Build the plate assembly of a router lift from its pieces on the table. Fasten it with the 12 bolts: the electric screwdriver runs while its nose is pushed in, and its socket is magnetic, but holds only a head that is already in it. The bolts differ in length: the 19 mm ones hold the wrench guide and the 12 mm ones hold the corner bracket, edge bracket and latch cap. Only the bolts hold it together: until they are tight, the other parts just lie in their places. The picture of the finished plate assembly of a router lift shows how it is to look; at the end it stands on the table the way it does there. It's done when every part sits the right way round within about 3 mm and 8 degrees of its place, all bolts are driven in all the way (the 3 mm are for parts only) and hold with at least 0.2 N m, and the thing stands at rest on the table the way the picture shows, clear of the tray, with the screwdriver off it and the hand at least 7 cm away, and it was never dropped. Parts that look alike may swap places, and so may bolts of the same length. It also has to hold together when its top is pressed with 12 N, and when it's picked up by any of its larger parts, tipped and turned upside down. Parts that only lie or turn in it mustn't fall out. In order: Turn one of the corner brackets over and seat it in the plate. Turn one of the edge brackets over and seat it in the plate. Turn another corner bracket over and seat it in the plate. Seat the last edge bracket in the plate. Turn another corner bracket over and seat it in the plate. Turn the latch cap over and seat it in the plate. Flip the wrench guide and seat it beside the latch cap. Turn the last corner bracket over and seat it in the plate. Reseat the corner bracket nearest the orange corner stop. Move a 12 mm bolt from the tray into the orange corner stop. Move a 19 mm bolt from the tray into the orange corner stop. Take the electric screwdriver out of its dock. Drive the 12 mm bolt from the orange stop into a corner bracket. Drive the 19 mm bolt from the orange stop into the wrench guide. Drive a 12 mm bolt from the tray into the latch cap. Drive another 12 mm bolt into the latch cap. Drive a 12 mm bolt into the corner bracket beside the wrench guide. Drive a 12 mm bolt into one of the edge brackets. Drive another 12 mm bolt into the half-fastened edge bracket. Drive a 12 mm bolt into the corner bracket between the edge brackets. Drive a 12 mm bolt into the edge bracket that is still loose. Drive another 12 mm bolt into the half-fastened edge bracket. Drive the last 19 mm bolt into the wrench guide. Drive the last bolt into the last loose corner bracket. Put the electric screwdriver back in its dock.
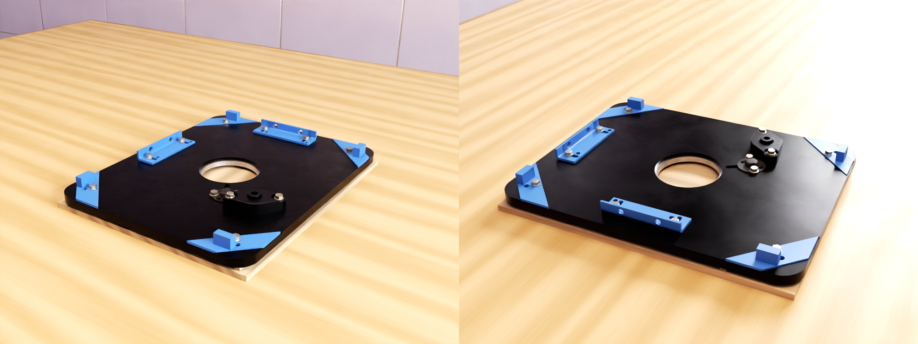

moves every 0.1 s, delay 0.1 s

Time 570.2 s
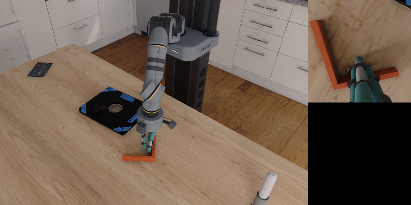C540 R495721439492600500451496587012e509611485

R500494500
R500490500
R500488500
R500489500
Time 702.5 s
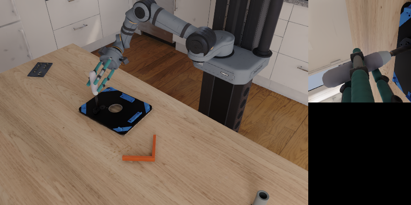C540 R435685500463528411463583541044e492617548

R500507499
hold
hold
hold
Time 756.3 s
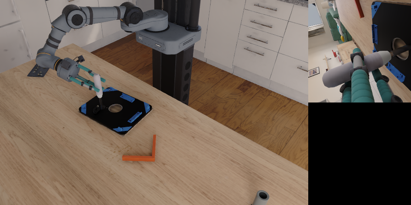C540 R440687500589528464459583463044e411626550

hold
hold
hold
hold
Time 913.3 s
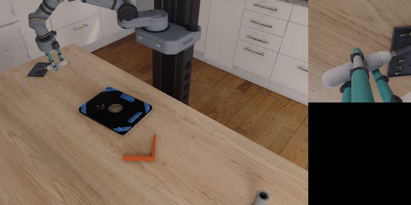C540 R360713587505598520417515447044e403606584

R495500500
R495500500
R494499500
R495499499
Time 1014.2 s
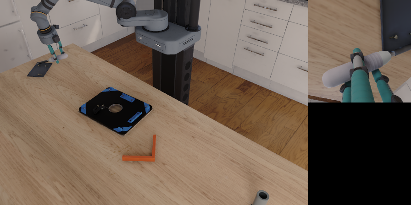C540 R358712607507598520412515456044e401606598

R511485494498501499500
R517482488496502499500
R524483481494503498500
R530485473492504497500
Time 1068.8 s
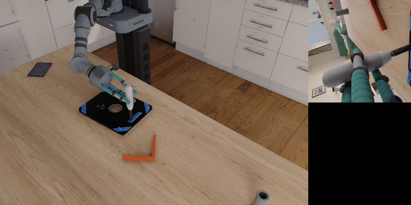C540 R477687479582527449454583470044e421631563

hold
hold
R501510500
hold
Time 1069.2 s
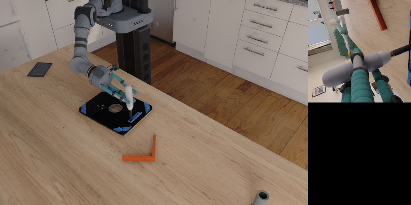C540 R477687479582526449454583470044e421631563

hold
hold
hold
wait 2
Re497508501
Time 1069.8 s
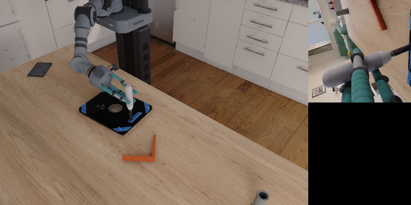C540 R477687479582527449454583470044e421631563

hold
hold
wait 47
R500509500
R500505500
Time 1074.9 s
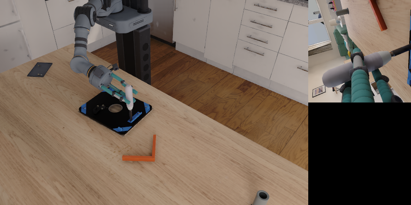C540 R477687479582527449454583470044e420631563

R500500500
R497493501501501501500
R492487504503502500500
R482478509506503500500
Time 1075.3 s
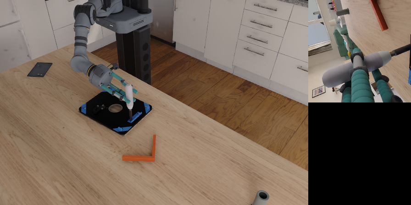C540 R477686479581527448454583470044e420629563

R471471515509505502500
R467471518509506501500
R464475518510508499500
R459478520510509499500
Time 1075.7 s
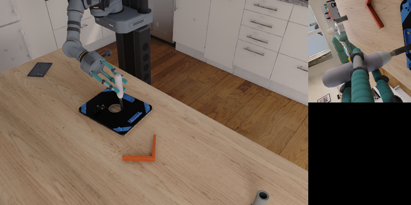C540 R463674486575535444451586488044e413608571

R456479523511509499500
R454483525511510498500
R453489524512511498500
R451494524512511498500
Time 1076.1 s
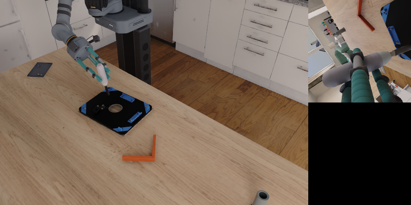C540 R444667496566543439453587511044e405593582

R452497524512511498500
R452499525512512497500
R453501525513512497500
R453501525513513497500
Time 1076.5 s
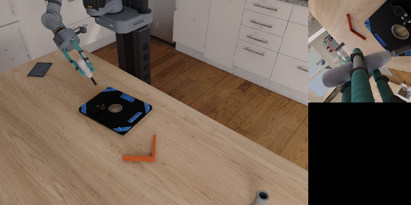C540 R423667507557553437460585534044e397586592

R453500524512513497500
R452499525511513497500
R452499525511514497500
R451500525511515497500
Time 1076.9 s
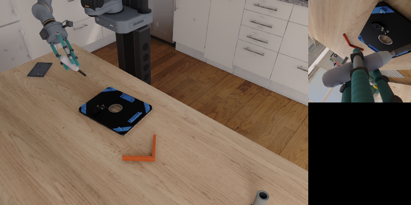C540 R406667516549560436470580553044e392582599

R452501524511514497500
R453502525511514496500
R452501525510515496500
R452500526510515496500
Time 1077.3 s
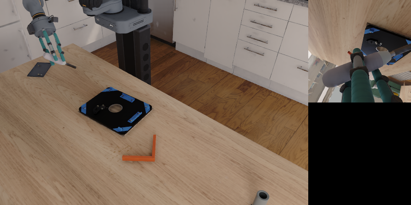C540 R383668529537569437491570571044e385579610

R452499526511515496500
R452499525510515496500
R452500525510515496500
R452501525509516496500
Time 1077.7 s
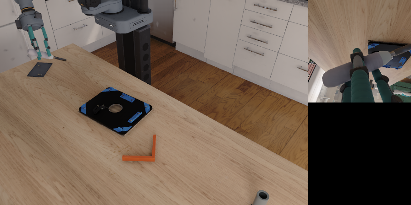C540 R365668538529575441509559580044e380579615

R452500525509516497500
R453500524509516497500
R452500524509516497500
R453501524508516496500
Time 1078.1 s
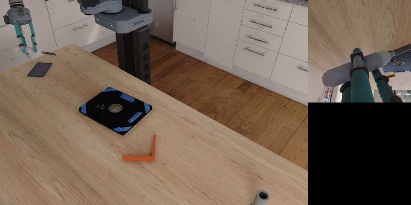C540 R342668551519583447534545582044e371581621

R454502525508516496500
R456508524508516497500
R459516522507515497500
R464526519506513498500
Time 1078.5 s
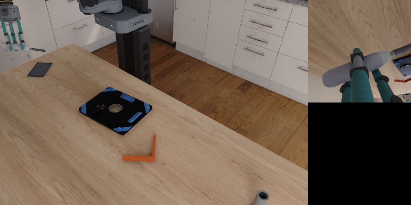C540 R323672561513587453555533577044e362586623

R468533517505511498500
R473538515505510498500
R474539515504510498500
R474540515504510498500
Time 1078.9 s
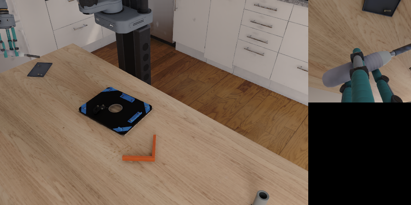C540 R312686567510590458566526570044e354593623

R472541516505510498500
R474540513504510499500
R479537510503509500500
R485532508503506500500
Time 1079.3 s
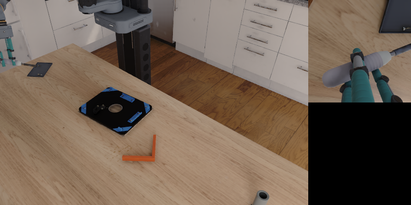C540 R300705574507593463578519560044e343609623

R489526506502504500500
R493518503
R498510500500501500500
R500503500
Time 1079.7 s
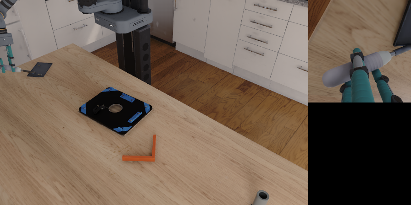C540 R296714576506593464580517557044e340616623

hold
hold
R501500500
hold
hold
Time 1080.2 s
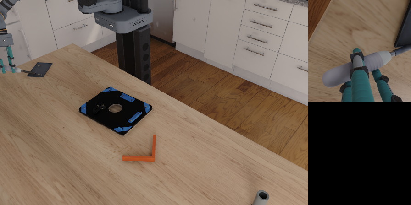C540 R297715576505593464580517557044e340617622

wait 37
R502499501500501500500
R504500502
R505502502
R503503501
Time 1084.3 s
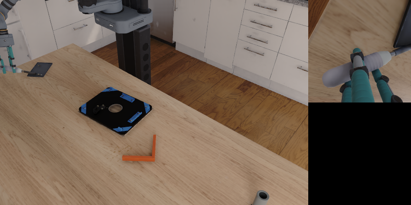C540 R297715576505593464581517556044e340616622

R501503500
R500503500
hold
hold
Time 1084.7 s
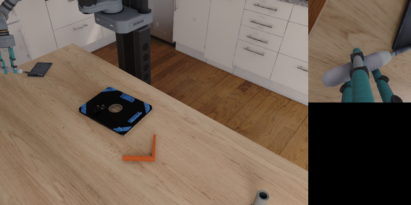C540 R298716576506593464581516556044e340617622

hold
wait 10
R499500500
R500498502500502502500
R501496504500503502500
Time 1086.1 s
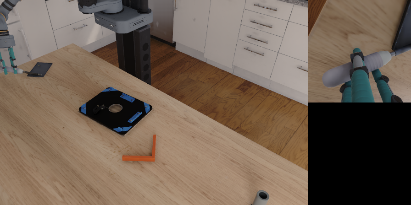C540 R298716577505593464582517555044e340616623

R503497502
R504499500
R503499499
R503499499
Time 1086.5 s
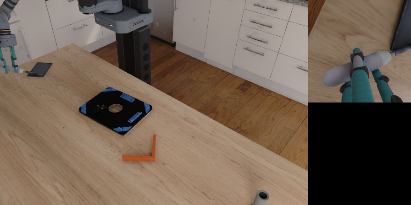C540 R299716577504593464582518554044e341613622

R505499499
R505499500
R505499500
R504500500
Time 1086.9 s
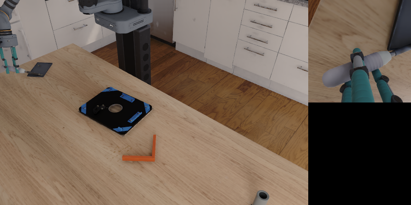C540 R301716577504593464582518554044e342612622

R505500500
R504499501
R503500500
R503501500
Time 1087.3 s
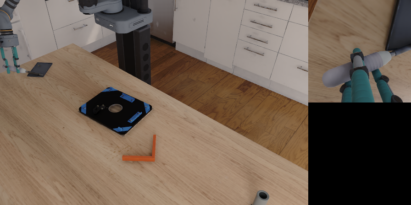C540 R302716577503593464582518554044e343611622

R502502500
R502503500
hold
hold
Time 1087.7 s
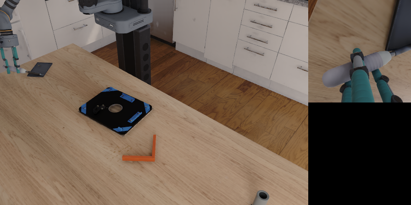C540 R302716577504593464583517554044e342611622

hold
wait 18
R503501500
hold
R504501499
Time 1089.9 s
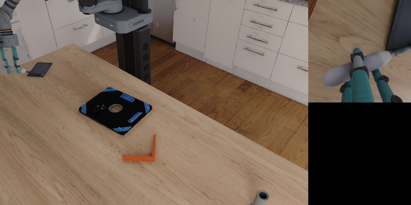C540 R302716577504593464583517553044e343611622

R505503499
R506503499
R507503500
hold
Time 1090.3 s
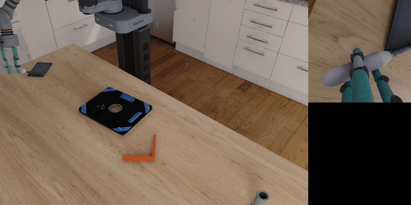C540 R303716577504593464583517554044e343611622

hold
R504502498
R502502498
R501501498
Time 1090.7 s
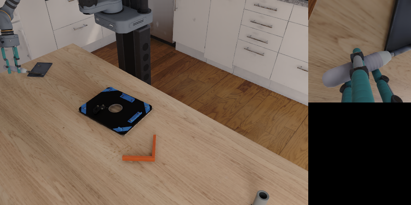C540 R303716578504593464582517554044e343611622

R501500498
hold
R502500498
hold
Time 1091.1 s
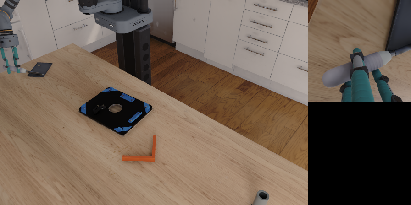C540 R302716577504593464582517554044e343611622

hold
hold
hold
hold
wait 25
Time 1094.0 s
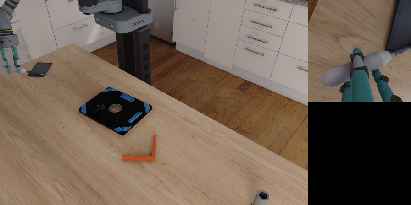C540 R302716577504593464582517554044e343611622

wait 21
R502500499
R501498499
R500495499
R500490498
R503485496499497500500
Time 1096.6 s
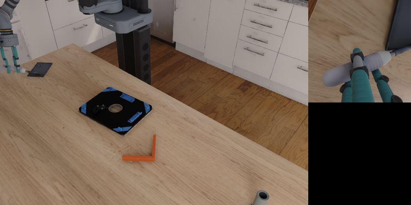C540 R302715577504593464582518554044e343611622

R509482491498493500500
R519482486496488501500
R530483479493483501500
R538485474492480502500
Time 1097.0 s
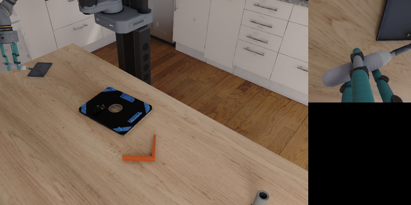C540 R310707571509591459572523566044e347605621

R542487472491479502500
R544488472490479503500
R545488472489479503500
R545488472489478503500
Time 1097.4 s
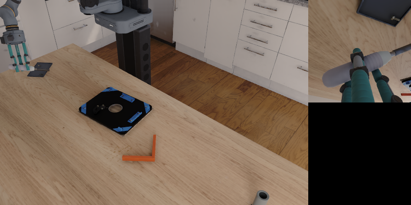C540 R326702560517586452550535579044e352600617

R544489473489479503500
R544489473488479503500
R545487473488479503500
R544486474488480504500
